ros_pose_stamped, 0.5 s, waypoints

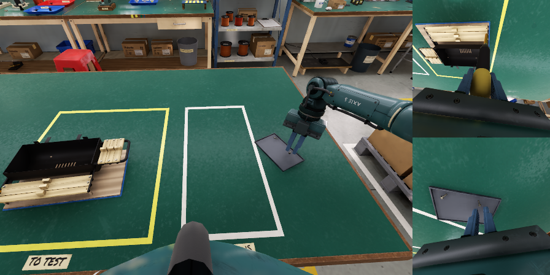R 536 -315 34, -20 17 -96, -63 -78 -1, 12. L 419 531 226, 44 -8 -90, 18 98 0, 35. Base. Camera 110 -5 530, 70 -4 -71, -6 -100 0
right_pose: {position: {x: 0.5356, y: -0.3149, z: 0.0340}, orientation: {x: -0.934, y: 0.331, z: 0.124, w: 0.050}}
right_gripper: {position: 0.0118}
left_pose: {position: {x: 0.4192, y: 0.5308, z: 0.2260}, orientation: {x: 0.088, y: 0.969, z: -0.021, w: 0.228}}
left_gripper: {position: 0.0346}
base: {forward: 0.0000, left: 0.0000, turn_left: 0.000}

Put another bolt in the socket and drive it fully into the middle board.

right_pose: {position: {x: 0.5352, y: -0.3141, z: 0.0344}, orientation: {x: -0.934, y: 0.331, z: 0.124, w: 0.050}}
left_pose: {position: {x: 0.4202, y: 0.5307, z: 0.2208}, orientation: {x: 0.089, y: 0.969, z: -0.021, w: 0.227}}
left_gripper: {position: 0.0001}
base: {forward: 0.0000, left: -0.0003, turn_left: 0.000}
